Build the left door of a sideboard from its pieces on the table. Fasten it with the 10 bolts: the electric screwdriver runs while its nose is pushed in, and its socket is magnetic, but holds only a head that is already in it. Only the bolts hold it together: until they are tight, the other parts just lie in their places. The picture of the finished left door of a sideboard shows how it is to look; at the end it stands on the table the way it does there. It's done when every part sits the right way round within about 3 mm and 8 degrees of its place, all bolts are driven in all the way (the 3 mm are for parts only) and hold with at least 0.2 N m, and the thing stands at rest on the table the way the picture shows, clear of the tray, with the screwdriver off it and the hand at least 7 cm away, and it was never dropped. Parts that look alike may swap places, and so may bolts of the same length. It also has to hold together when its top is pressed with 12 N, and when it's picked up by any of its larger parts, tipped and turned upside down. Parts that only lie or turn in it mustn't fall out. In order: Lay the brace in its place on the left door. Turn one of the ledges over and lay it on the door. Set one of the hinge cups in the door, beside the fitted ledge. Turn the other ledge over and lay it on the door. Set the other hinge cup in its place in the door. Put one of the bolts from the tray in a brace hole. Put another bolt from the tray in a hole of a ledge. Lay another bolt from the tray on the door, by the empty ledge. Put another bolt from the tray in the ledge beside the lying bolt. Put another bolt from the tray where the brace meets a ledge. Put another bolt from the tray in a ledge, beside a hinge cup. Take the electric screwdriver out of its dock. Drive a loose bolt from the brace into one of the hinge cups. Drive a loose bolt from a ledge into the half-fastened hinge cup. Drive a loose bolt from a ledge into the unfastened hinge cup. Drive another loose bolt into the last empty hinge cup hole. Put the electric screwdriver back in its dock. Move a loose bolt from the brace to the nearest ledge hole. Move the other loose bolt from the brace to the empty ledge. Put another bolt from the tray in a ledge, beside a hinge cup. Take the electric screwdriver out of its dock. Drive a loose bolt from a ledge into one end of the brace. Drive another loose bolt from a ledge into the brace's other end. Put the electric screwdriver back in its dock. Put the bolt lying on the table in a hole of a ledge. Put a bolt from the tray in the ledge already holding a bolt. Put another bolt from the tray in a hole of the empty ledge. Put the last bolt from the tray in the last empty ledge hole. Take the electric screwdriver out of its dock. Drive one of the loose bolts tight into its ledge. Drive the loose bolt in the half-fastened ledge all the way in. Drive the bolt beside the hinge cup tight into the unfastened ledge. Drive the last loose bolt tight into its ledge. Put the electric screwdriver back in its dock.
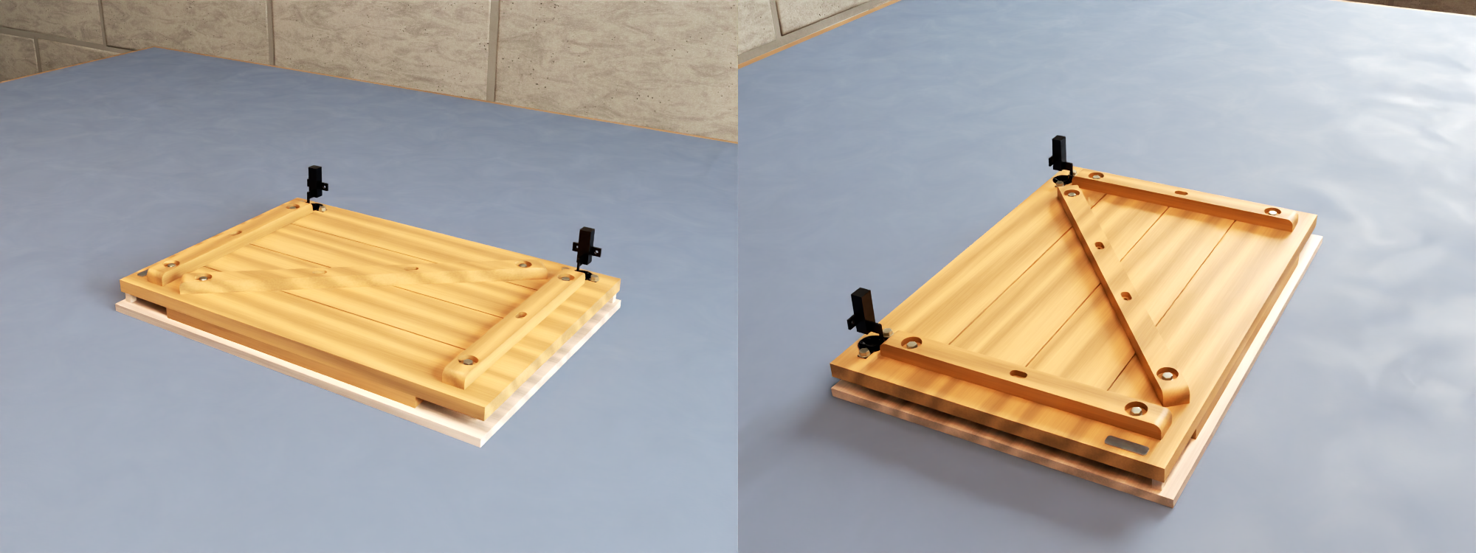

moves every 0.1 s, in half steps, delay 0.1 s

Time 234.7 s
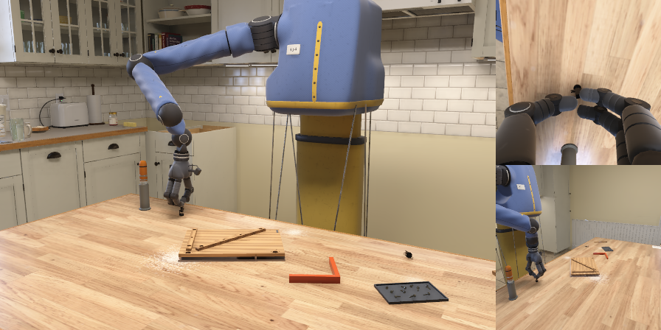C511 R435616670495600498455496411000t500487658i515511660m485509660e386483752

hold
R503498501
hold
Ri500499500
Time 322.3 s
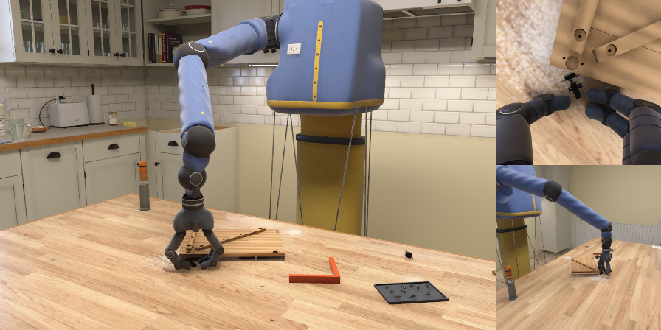C511 R463627545501600501597499525023t500476658i515522660m485522660e455480637

hold
hold
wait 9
R502496504
R503492505499500503500
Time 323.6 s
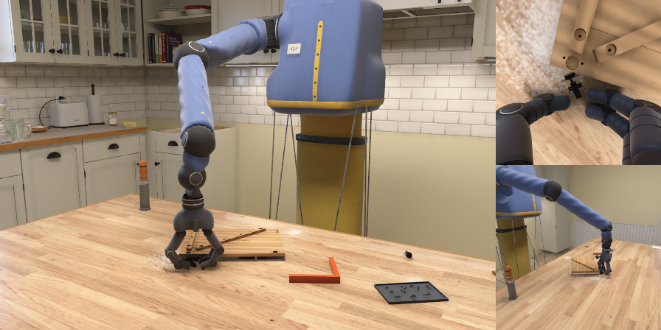C511 R463627545501600501597499525024t500476659i515522660m485522660e455479637

R504490505
hold
hold
hold
hold
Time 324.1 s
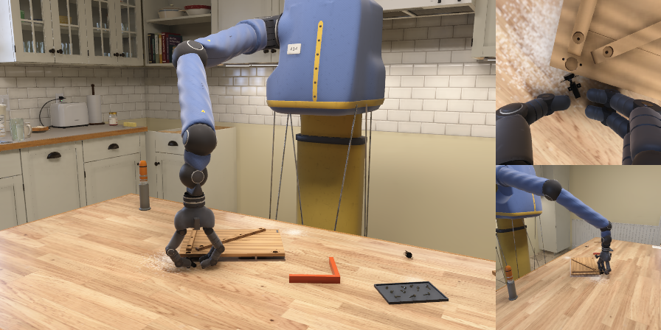C511 R463626546500600500597500525024t500476659i515522660m485522660e454478638

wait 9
Rt500506500i500495500m500495500
hold
Ri500495500m500495500
Rt500503500i500495500m500495500
Rt500503500i500495500m500495500
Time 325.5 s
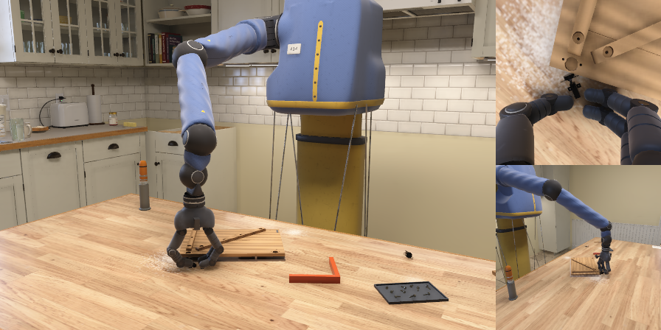C511 R463626546500600500597500525014t500481659i515518660m485518660e454478638

Rt500503500i500495500m500495500
Rt500504500i500495500m500495500
Rt500504500i500495500m500495500
Rt500504500i500495500m500495500
